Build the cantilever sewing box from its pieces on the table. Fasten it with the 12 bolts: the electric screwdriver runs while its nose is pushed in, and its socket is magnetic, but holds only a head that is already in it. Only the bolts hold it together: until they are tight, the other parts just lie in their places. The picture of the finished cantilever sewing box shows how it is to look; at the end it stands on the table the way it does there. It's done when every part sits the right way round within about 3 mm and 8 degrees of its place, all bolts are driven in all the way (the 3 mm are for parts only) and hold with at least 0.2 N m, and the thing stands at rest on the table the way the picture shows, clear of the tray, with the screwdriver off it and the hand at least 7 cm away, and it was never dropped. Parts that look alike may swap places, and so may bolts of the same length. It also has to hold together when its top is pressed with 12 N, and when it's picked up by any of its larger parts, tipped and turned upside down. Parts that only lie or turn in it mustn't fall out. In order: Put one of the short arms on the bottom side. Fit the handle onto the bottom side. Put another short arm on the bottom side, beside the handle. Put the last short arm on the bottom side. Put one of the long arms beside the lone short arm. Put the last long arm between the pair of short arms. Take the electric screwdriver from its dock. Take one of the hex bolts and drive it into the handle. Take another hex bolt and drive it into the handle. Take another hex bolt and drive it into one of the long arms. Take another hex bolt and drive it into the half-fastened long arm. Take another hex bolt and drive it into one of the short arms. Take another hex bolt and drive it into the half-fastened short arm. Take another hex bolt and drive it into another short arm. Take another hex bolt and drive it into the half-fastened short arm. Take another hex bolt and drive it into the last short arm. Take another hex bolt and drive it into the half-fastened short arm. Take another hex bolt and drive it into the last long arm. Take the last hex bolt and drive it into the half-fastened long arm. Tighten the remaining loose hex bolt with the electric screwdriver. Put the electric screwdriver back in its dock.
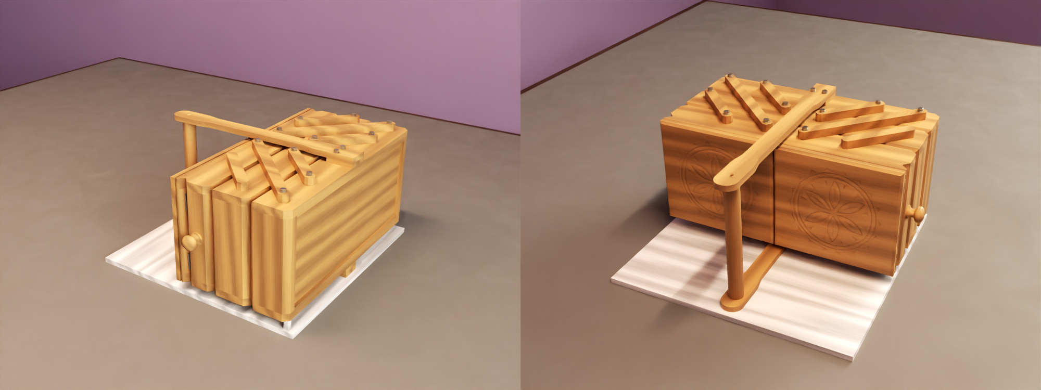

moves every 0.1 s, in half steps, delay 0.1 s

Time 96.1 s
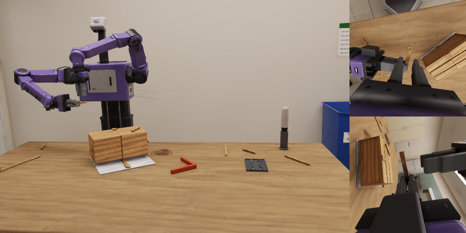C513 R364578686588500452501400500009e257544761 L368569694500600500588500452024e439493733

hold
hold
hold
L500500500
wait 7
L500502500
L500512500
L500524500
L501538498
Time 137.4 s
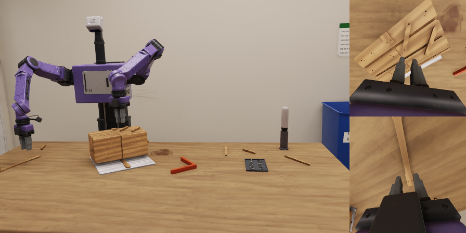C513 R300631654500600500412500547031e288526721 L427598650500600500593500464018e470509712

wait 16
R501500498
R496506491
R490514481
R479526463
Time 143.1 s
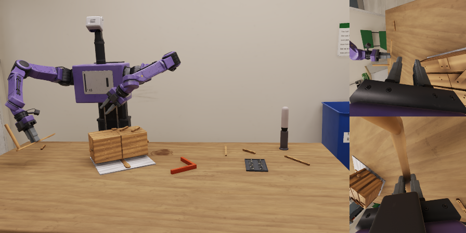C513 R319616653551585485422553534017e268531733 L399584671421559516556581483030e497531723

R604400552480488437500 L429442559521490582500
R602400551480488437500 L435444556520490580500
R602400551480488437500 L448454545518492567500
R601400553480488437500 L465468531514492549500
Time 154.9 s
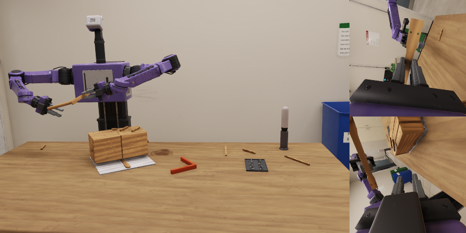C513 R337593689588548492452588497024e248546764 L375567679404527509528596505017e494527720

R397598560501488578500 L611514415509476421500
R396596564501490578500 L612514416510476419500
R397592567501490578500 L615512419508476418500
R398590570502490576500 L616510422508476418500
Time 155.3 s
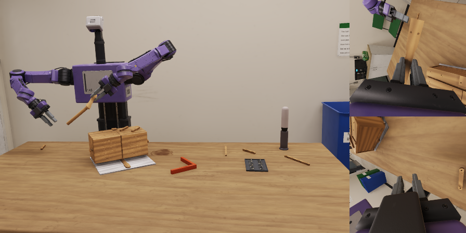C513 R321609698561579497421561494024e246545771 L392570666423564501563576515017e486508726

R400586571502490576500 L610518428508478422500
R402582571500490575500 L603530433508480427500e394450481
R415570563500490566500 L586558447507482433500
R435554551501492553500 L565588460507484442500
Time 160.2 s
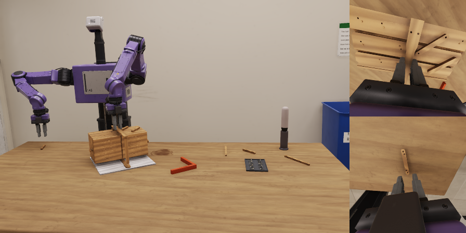C513 R296631716500600500401500486024e245549778 L423607647500600500591500541017e445501710

L502512501
L502512501
L502514501
L500512500
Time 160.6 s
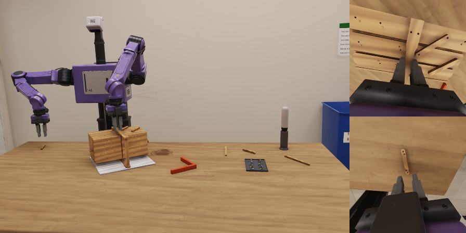C513 R296631716500600500401500486024e245549778 L423609647500600500591500541017e445502709

hold
L500506500
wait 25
L500502500
L500500500
hold
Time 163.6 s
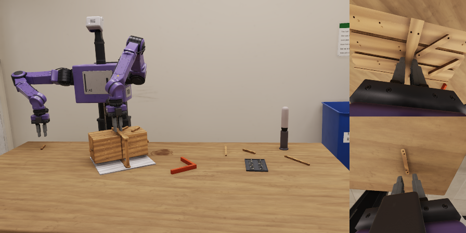C513 R296631717500600500401500486024e245549778 L423609647500600500591500541017e445502709

L500498500500498500500
hold
hold
L500500500
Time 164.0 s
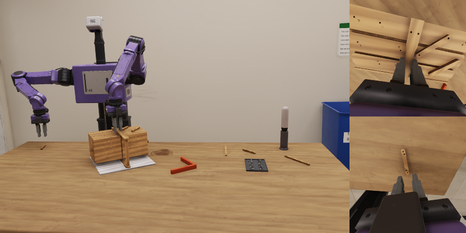C513 R296631716500600500401500486024e245549778 L423609647500600500591500542017e445502709

L500502500
L500504500
L499506502
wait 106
R500500496 L500506500500500500515
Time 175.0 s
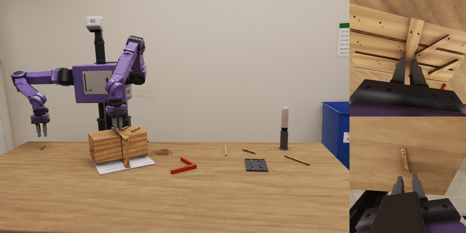C513 R296631717500600500401500486024e245549778 L423609647500600500591500542017e445502709

R504500477 L500506500500500500507
R507502458
R508500443
R509500441 L500496500
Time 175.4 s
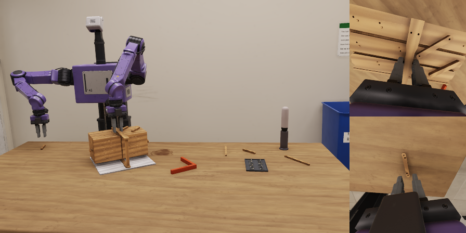C513 R297631713500600500401500486024e246547775 L423610647500600500591500542024e445503709

R505498457 L500482500
R504498477 L500468500
L499458502
L499458502
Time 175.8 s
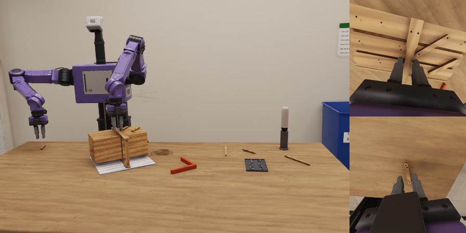C513 R298631706500600500401500486024e247544766 L423606647500600500591500542024e445501711

R500500500 L500470500
L500484500
hold
L500498500
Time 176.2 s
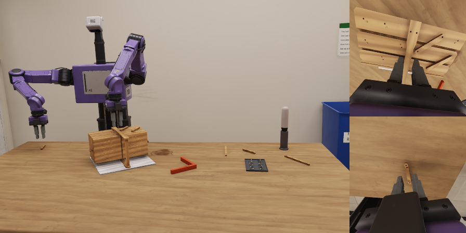C513 R298631706500600500401500486024e247544766 L423602647500600499591500542024e445499712

hold
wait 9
R500502500
R502512496
R502526492
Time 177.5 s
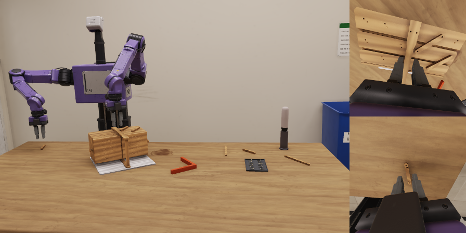C513 R298631706501600500401500486024e247544766 L423602647500600500591500542024e445499712

R504546489
R506562485
R505564487
R503558490500500500500
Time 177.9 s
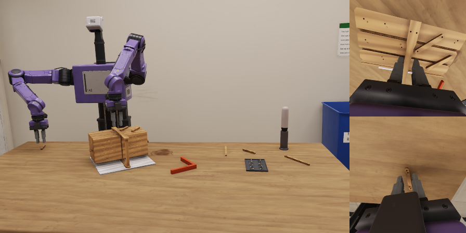C513 R298638704500600500401500486024e249545761 L423602647500600500591500542024e445499712

R502544496
R501530498
R500516500500500500500
R500508500
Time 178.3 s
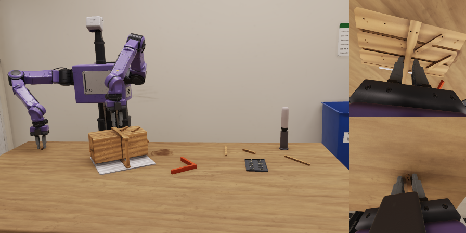C513 R299645703500600500401500486024e250546756 L423602647500600500591500542024e445499712

hold
hold
hold
R500500500500500500476
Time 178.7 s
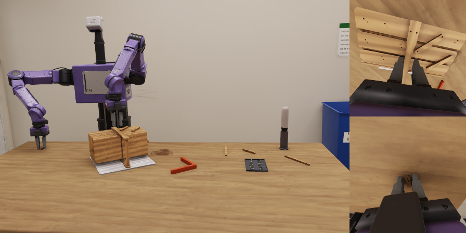C513 R299646703500600500401500486024e251546756 L423602647500600500591500542024e445499712

hold
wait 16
R500496500 L497498501499502502500
R500484500 L487494507498504512500
R505468498499500497500 L475490516496508528500
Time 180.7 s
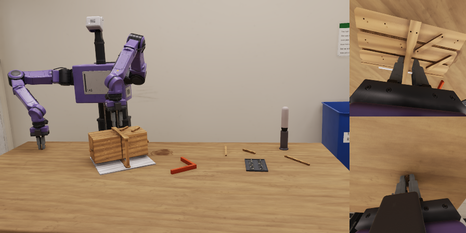C513 R299646703500600500401500486011e251546756 L423602647500600499591500542024e445499712

R520446493500502488500 L455482528494514549500e600502521
R541428484500504475500 L439472540491518566500
R568416471501506457500 L428464547490522577500
R590412460499508443500 L424460552488524580500
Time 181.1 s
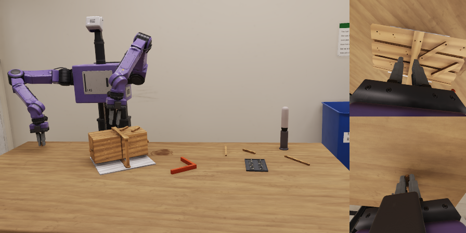C513 R301639702506600500401506487011e250544758 L416600651479598497591521536024e458499715

R602410451500510434500e497504505 L421456553488524585500
R608410448499510427500 L421454553488524585500e646614525
R607408447499510427500 L425452554488524585500
R607406447498510424500 L429450555488524585500
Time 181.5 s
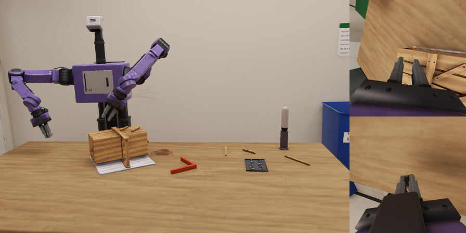C513 R316625696537593499408537491011e249544759 L404594659438579497576561522024e482510719

R608402445497512426500 L431448556487524586500
R606400444500512425500 L435448556489524587500
R604400443499512427500 L439448553490522586500
R601398444500512425500 L445450550490520581500
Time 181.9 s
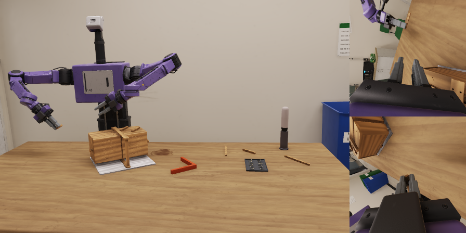C513 R333610687571571496429571496011e250546757 L392586668410543504543590508024e496531721

R601398444498512424500 L457456540490516568500
R599398445498512424500 L468468530493512551500
R596398445497512426500 L472480519
R588404448499512431500e529570459 L468492512499504515500
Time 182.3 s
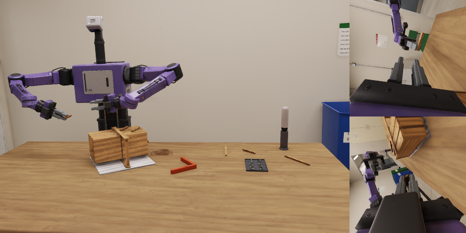C513 R352591677594532491467595499011e254554749 L384579676401504513504600500024e496545719

R571422457499510443500 L458498509
R550444471501508457500 L450500509
R528466481 L452500508
R514484492501502487500 L462500507
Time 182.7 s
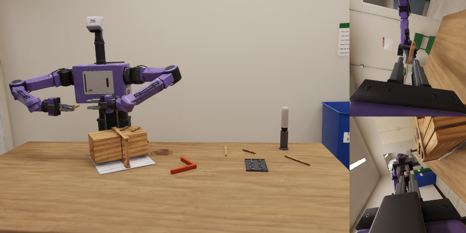C513 R362580671599505486495600499011e257561744 L378578677401500514500600500024e494546716

R504494497
hold
L497500501
hold
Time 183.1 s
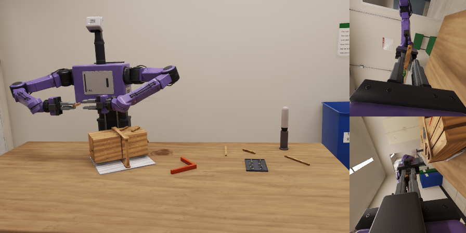C513 R364578670599499486500600500011e258563743 L373578678401500514500600500024e492546714

hold
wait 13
L492500502
L481500506
L467500507
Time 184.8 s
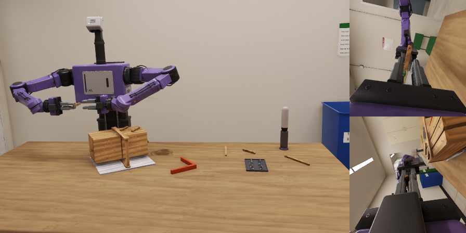C513 R364578670599500486500600500011e258563743 L373578678401500514500600500024e491546713

R500500500 L457500508
L457500508
L467502507
L479500505
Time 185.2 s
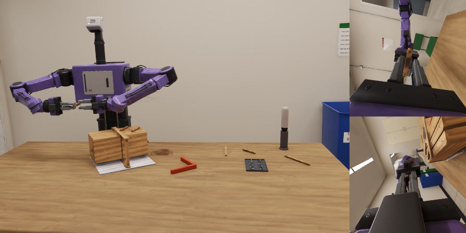C513 R364578670599499486500600500011e258563743 L366578679401500515500600500024e488546711

L489500503
hold
hold
hold
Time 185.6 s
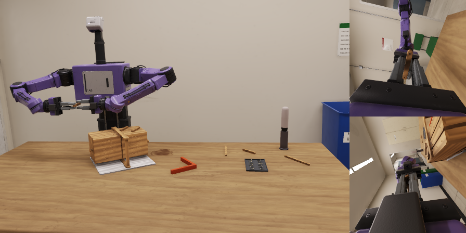C513 R364578670599499486500600500011e258563743 L364578679401500514500600500024e487547709

L500500500500500500476
hold
hold
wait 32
R500500500500500500514
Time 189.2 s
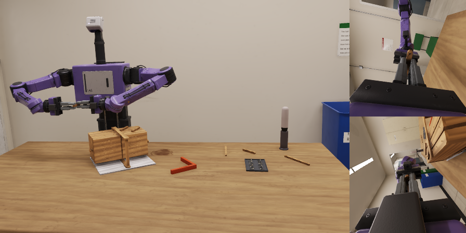C513 R364578670599500486500600500011e258563743 L364578679401500514500600500011e487547709

R500500500500500500512
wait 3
R492500502
R479500505500500500504
R458500509500500504500
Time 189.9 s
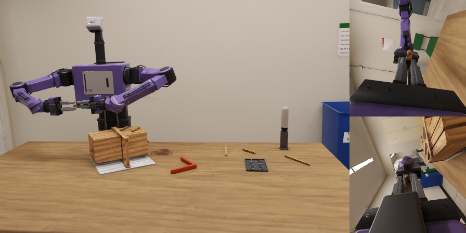C513 R364578670599500486500600500023e258563744 L364578679401500514500600500011e487547709

R436502513501500514500
R420506518505500532497 L504502500495506497500
R411512522508500552500 L512506495486512492500
R409514525511500568500 L524514490472524485500
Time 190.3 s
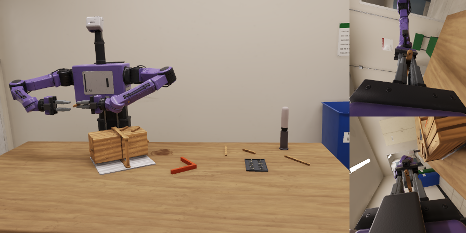C513 R353579672598510485490600501024e253556751 L365578679401501516501600499011e486546709

R406516526512500577500 L538522484460538478500
R401516526512500582500e487426536 L550532479450548470500
R397516526513500585500 L555536475444552465500
R393516526514500587500 L558538473441554463500
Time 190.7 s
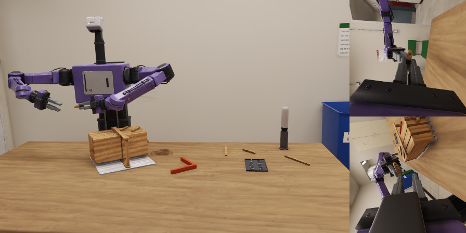C513 R340581676589544487457590506024e250546756 L369581677406514530508598480011e483541707

R391514525514500587500 L559538471441554463500
R390512526514500587500 L563538468440554465500
R390510526512500586500e510452499 L564536467440554465500
R389508528512500586500 L565536465438554464500
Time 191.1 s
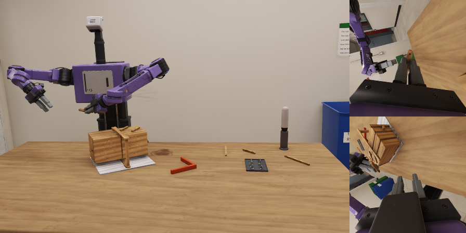C513 R324583681560580492421561511024e250537759 L379587673423544546515583446011e476533704

R389506528512500586500 L564534462438554464500
R401502526511500576500 L565534460439556462500
R423498520509500562500 L564532458441556463500
R449496513506500542500 L565530456440556465500
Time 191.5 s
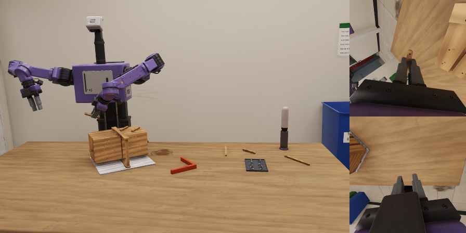C513 R305585685515599498402515514024e253528758 L390594666452575545506554416011e468525702

L563530455440554465500
L563530455438554464500
L563528452438554464500
R497500501501500503500 L557528454443552467500e502478513
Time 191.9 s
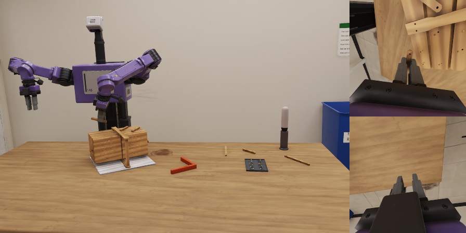C513 R300584687501600500401501514024e254526757 L400599659479594527487524404011e466520703

L550534459449546472500
L537538470461534479500
L521538482477522488500
L509528491
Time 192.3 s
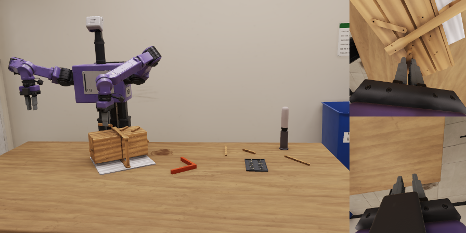C513 R300584687500600500401500514024e254526757 L408603654497600505468504405011e467518704

L504518497
hold
hold
hold
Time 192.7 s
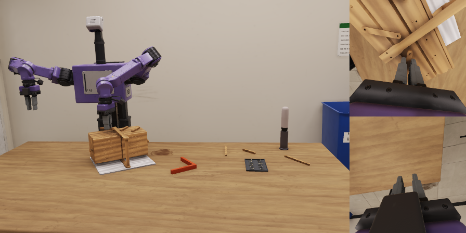C513 R300584687500600500401500514024e254526757 L409607652500600501463501407011e466519704

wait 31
L499502502
L499504502498498499500
L499508502
L497510501
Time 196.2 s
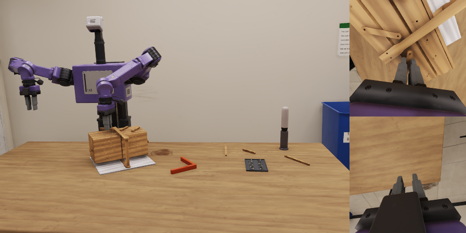C513 R300584687500600500401500514024e254526757 L409608653500600501464500407011e466519704

L497512501
L500514500
L500514500
L500512500
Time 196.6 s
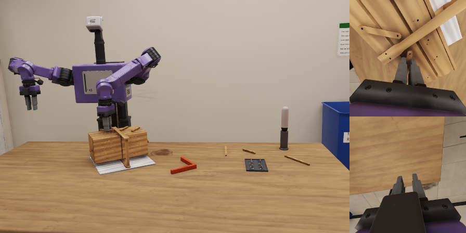C513 R300584687500600500401500514024e254526757 L409610653500600500464500407011e466520703

L500508500
hold
hold
L500504500
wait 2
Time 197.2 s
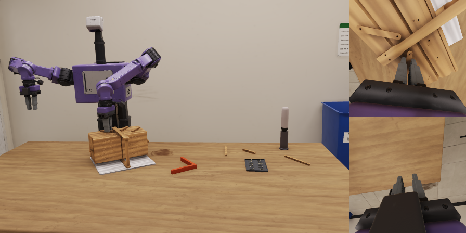C513 R300584687500600500401500514024e254526757 L409610653500600500464500407011e466520703

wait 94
L500504500500500500514
R500492500 L500504500500500500507
R500482500
R500472500e500496500
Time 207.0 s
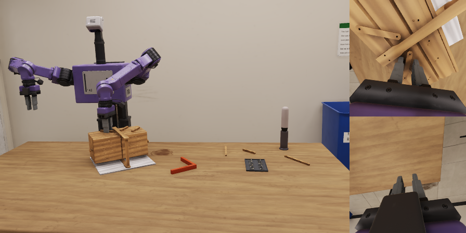C513 R300583687500600500401500514024e254525757 L409611653500600500464500407018e466520703

R502470501 L499498502
R502478501 L499490502
L500478500
L500454500e509488512
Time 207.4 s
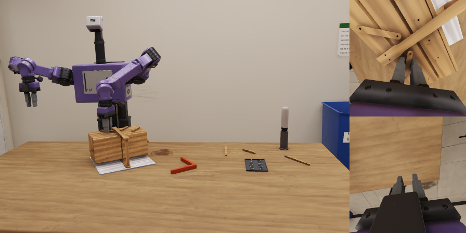C513 R300579687500600500401500514024e254525757 L409610653500600500464500407018e466519703

R500498500 L500430500
L500410500
L502396501
L502390501
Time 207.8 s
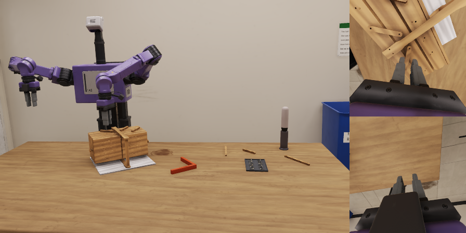C513 R300579687500600500401500514024e254525757 L409599653500600500464500407018e467517706

L500390500
L500406500
L500426500e499480513
L500456500
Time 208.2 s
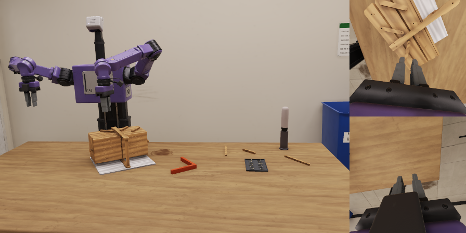C513 R300579687500600500401500514024e254525757 L409583653500600500464500407018e467510710

L500478500
hold
hold
hold
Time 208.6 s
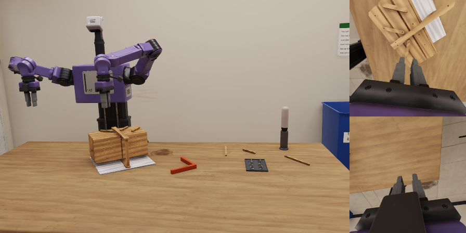C513 R300579687500600500401500514024e254525757 L409578653500600500464500407018e467509711

hold
L500500500
R503500499 L503500499 B500500504
R507500495500498500500 L509500500 B500500510
R516500488500496500500 L520500504500496500500 B500500517
R525498484500494500500 L530500507500494500500 B500500524
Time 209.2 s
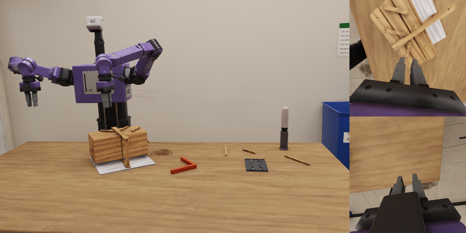C513 R303579684501600500401501511024e256524753 L413578654500600500467500406018e470509714

R531498481500492500500 L538500509500492500500 B500500532
R534498480500492500500 L542500511502492501500 B500500538
R534500480500492500500 L541500513502492501500 B500500544
R533500482500492500500 L538500514500492500500 B500500550
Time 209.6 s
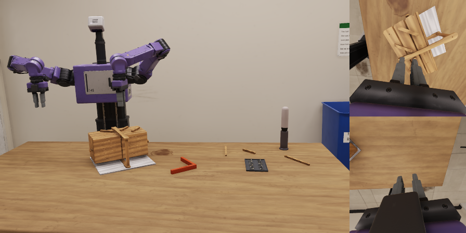C513 R318579675500600501400501498024e262523740 L431578659500600500479500402018e479508723

R534500484498492499500 L537500516500492500500 B500500556
R532498488498492499500 L534500516500492500500 B500500561
R533498490498492499500 L532500517500492500500 B500500566
R529500493 L529500518500494500500 B500500570
